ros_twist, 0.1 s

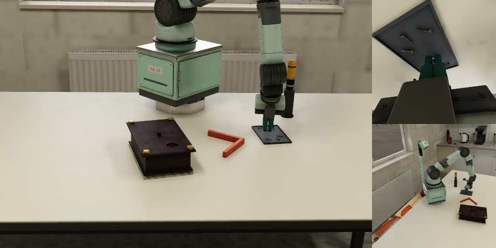R 399 9 30, -19 28 -94, -81 -59 -1, 6. Camera 1315 -1418 710, -62 69 -38, 74 68 2

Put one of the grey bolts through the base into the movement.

twist: {linear: {x: 0.005, y: 0.004, z: 0.005}, angular: {x: 0.00, y: 0.00, z: -0.63}}
gripper: {position: 0.000}
